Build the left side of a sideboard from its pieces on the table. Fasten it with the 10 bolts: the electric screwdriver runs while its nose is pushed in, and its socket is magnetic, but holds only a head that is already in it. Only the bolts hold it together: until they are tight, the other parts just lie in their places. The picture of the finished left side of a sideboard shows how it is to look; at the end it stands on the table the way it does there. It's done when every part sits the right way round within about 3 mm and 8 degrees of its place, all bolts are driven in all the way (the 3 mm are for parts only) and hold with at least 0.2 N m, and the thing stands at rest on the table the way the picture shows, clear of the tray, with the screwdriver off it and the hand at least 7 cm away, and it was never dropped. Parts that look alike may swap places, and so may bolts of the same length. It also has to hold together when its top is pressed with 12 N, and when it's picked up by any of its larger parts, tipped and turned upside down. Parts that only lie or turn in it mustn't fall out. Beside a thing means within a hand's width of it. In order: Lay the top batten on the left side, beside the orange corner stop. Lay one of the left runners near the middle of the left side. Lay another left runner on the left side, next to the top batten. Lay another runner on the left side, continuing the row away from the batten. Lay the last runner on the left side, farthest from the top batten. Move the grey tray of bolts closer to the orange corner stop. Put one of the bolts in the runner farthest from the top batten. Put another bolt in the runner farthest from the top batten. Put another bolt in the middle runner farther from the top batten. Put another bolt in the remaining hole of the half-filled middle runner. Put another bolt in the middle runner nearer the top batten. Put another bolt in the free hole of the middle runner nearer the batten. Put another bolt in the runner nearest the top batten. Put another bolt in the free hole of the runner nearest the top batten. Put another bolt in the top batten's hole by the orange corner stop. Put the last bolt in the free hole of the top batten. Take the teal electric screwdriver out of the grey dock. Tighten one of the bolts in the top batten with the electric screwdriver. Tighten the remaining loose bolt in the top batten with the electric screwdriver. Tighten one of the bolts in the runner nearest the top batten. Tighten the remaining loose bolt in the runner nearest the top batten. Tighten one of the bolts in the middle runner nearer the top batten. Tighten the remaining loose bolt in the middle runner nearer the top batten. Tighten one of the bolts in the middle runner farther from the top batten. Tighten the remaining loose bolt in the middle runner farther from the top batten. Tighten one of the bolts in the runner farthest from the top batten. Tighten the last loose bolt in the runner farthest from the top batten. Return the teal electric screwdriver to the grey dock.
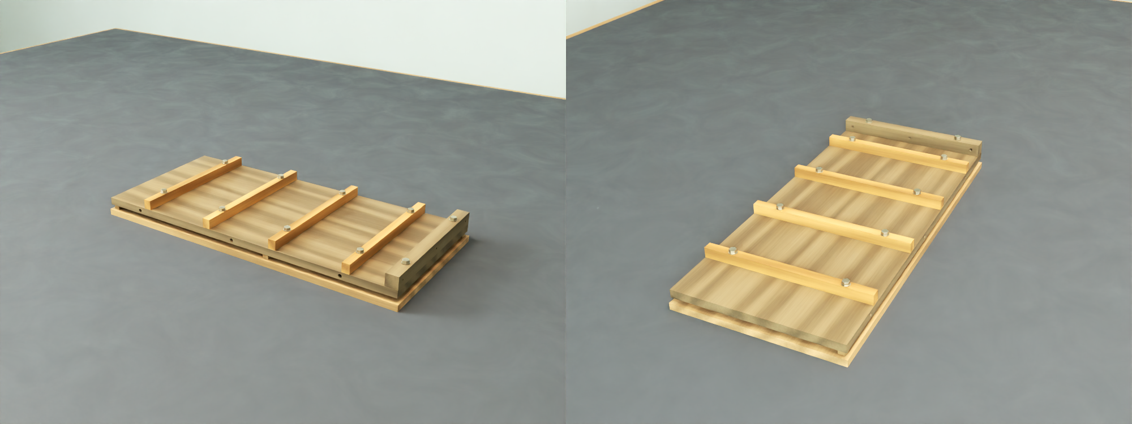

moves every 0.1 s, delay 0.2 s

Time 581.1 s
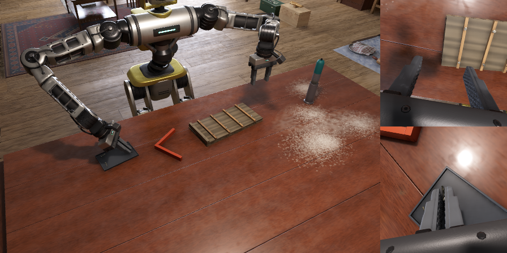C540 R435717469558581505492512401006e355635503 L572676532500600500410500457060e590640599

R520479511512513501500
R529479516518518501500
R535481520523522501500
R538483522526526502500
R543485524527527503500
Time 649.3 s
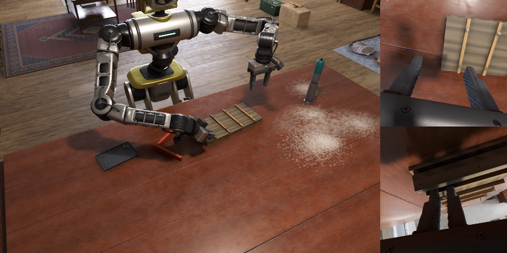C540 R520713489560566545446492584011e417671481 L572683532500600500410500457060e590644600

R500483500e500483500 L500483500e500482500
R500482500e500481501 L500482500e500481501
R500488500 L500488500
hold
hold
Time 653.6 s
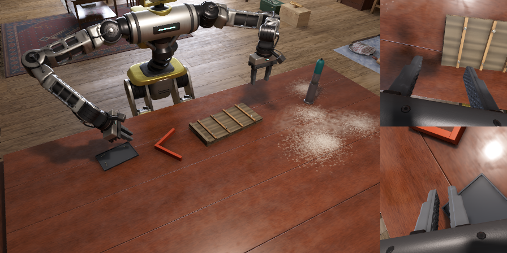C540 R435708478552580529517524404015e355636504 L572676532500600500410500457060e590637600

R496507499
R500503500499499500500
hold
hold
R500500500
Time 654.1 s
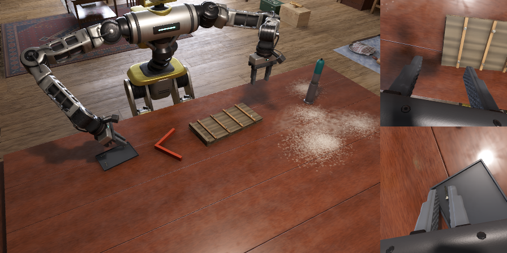C540 R430713477551581528532512406015e354635505 L572676532500600500410500457060e590637600

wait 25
R500504500
R501512500
R501516500
R500511500
hold
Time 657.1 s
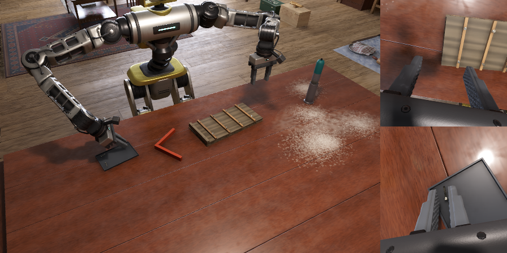C540 R430716477551581528532512406015e354637505 L572676532500600500410500457060e590637600

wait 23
R500500500
R500499501
R501499501
hold
R501501500
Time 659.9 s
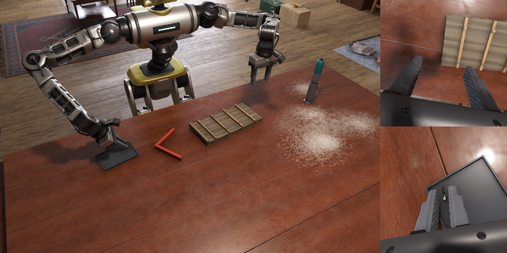C540 R430717477551581528532512406015e355638504 L572676532500600500410500457060e590637600

R500503500
hold
hold
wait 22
R500502500501500500485
hold
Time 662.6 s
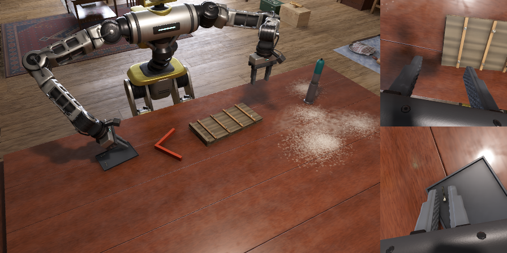C540 R430718477552581528532512406015e355638504 L572676532500600500410500457060e590637600

hold
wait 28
R499499500
R500495501500501501500
R504488502502504502500
R509482503505508502500
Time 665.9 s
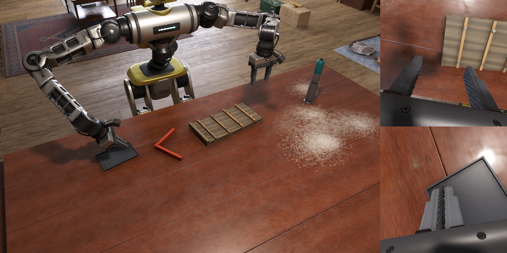C540 R430718477552581528532512406006e355638504 L572676532500600500410500457060e590637600

R517479506511515504500
R526479509517522506500
R532481512521528508500
R535483513523531510500
R536486514525532510500
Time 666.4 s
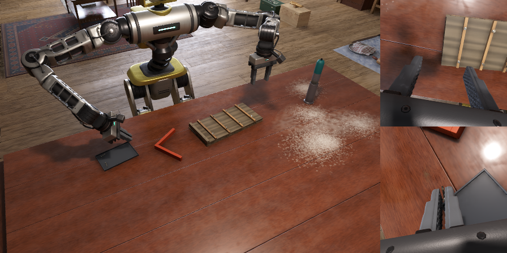C540 R439707481553579530504533406006e356638503 L572676532500600500410501457060e590637600

R537488515525532510500
R537490515526532511500
R536492515526532512500e517514486
R536494515526532512500
R537495514526532512500
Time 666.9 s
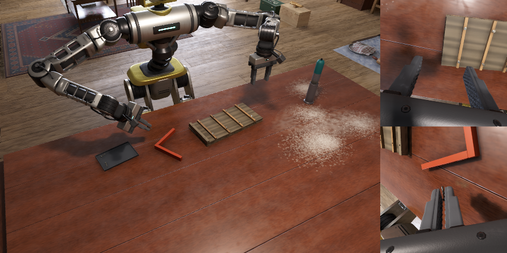C540 R459701489556575534447564444006e364647496 L572676532500600500410501457060e590637600

R538497514527531512500
R537498514527531512500
R536500514527530513500
R537501514527530513500
R537504514527530513500
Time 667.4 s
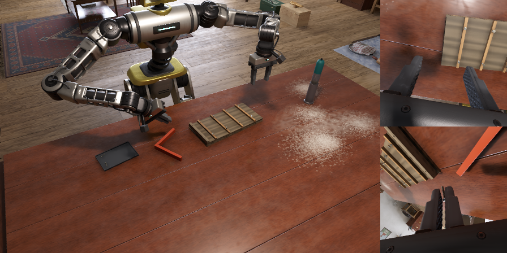C540 R479699496560571537420558517006e377657490 L572676532500600500410501457060e590637600

R537506514527529513500
R534509513526526513500
R530511511523523511500
R522513508517518508500
R513513506511512506500
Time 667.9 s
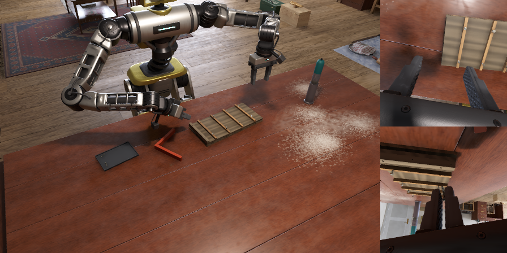C540 R497701503562567540432520571006e391665487 L572676532500600500410501457060e590637600

R506511503506506503500
R502509500
R500505500
hold
hold
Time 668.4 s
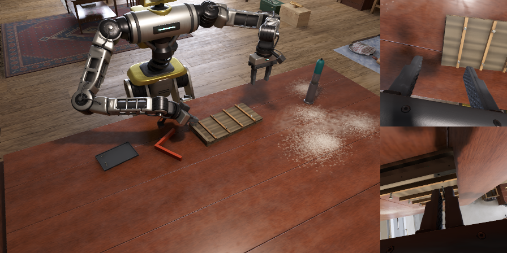C540 R504708506564565541447499585006e397670489 L572676532500600500410500457060e590637600

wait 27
R501501501
R506503504501500501500
R511504507501500502500
R510504506501500502500
R505502504
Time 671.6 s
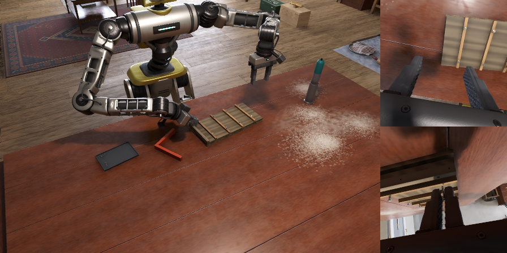C540 R505709507564565541447499585006e398671489 L572676532500600500410501457060e590637600

hold
hold
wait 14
R501500500500499500500
R501500500500498500500e503503502
R500500500500498500500
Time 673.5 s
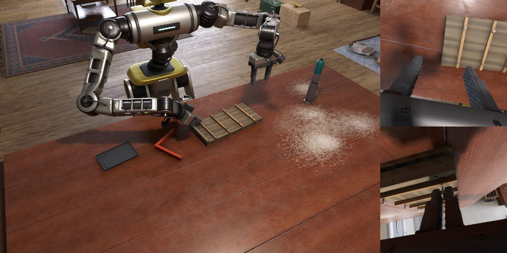C540 R507710509562566542447497584006e401672489 L572676532500600500410500457060e590637600

R499501500
hold
hold
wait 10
R500502500 L500502500
R500505500e501506500 L500505500
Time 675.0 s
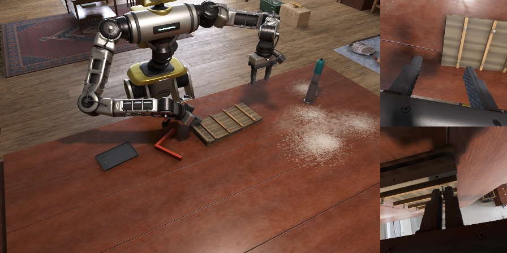C540 R507710508561566543445497583006e402673490 L572676532500600500410500457060e590637600

R500506500 L500507500
R500505500 L500505500
R500503500 L500503500
hold
hold
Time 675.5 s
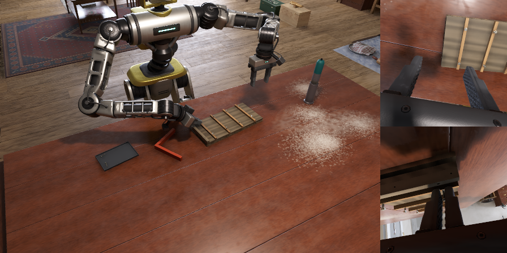C540 R507712508561566543445497583006e402675490 L572678532500600500410501457060e590639600

hold
hold
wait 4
R500500500500500500514
R500500500500500500505
hold
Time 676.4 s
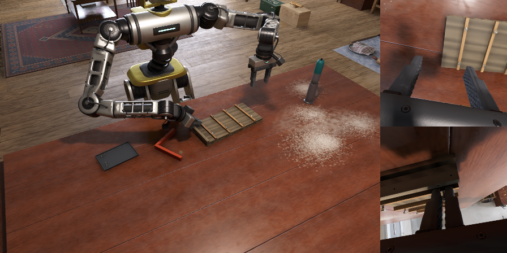C540 R507712508561566543445497583006e402675490 L572678532500600500410501457060e590639600

hold
hold
hold
hold
hold
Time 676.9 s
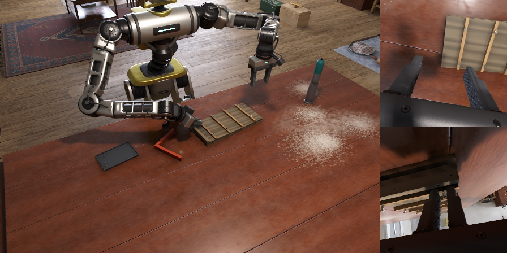C540 R507712508561566543445497583011e402675490 L572678532500600500410501457060e590639600

hold
hold
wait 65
R500499500
R499496499
R497493497499499500500
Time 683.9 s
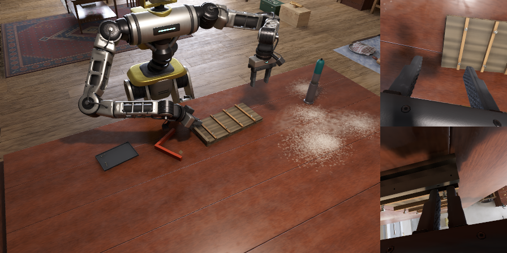C540 R507712509561566543445497583011e402675490 L572678532500600500410500457060e590639600

R491488494495498500500
R483485490491496499500
R473484485485494499500
R465484479479492499504
R460488475476489499500
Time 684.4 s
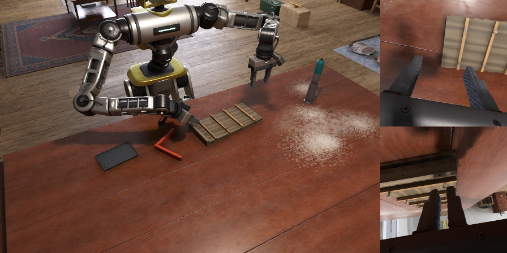C540 R502707505560570539441506581011e398672488 L572678532500600500410500457060e590639600

R458492473474487499500
R457495472473487501500
R456496473473486503500
R456498473474485504500
R456498473474485505500
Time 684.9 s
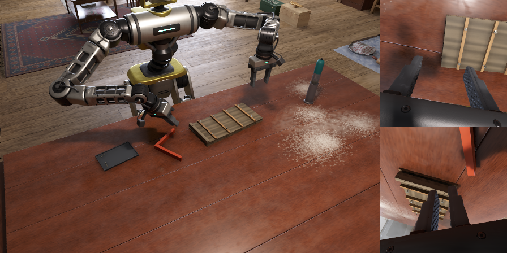C540 R480701491555582514426540555015e379658488 L572678532500600500410500457060e590639600

R456499473475485507500
R455501472475485509500
R454503472476484510500
R454505472476484511500
R454506472477484513500
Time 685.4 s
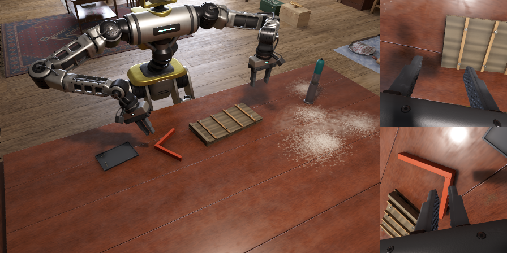C540 R453701474543589484410544505015e360641498 L572678532500600500410500457060e590639600

R455507472478484514500
R455509472479485515500
R456512472480486516500
R459513474482487516500
R464514478485489514500
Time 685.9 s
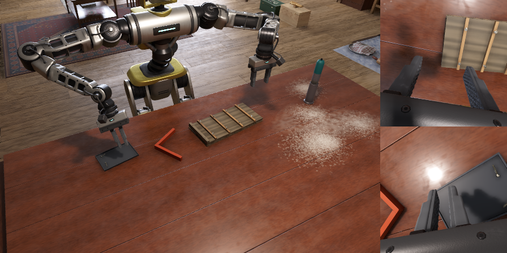C540 R428706459528586458407513465015e352629507 L572678532500600500410500457060e590639600

R473514484489492511500
R483513490492494508500
R492510495
R498507498
hold
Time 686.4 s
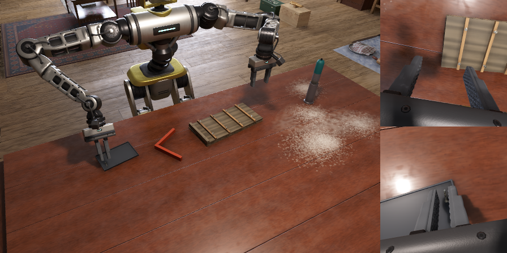C540 R416712452520582446413489452015e351628509 L572678532500600500410500457060e590639600

hold
hold
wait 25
R500501500
R500505501
R500511501
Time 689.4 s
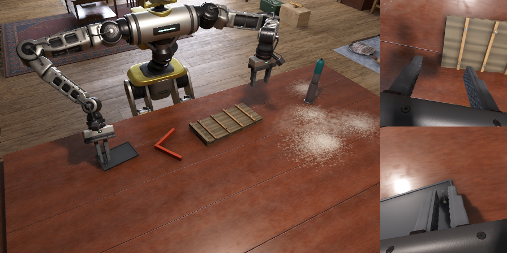C540 R415714451519582446413489452015e351629509 L572678532500600500410500457060e590639600

R500513501
R500509501
hold
hold
hold
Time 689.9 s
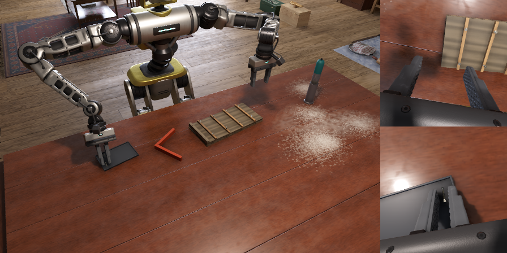C540 R415718452519581445413489452015e352631508 L572678532500600500410500457060e590639600

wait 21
R500500501
R500499501
hold
hold
R500502500
R500503500
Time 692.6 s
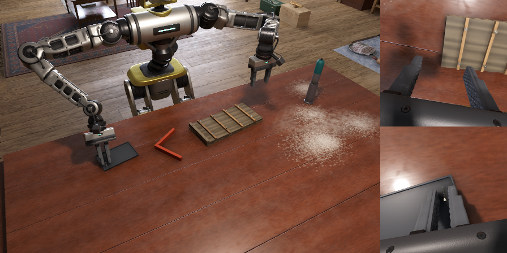C540 R415717452519582446413489452015e352631508 L572678532500600500410500457060e590639600

hold
hold
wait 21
R500502500500500500485
hold
hold
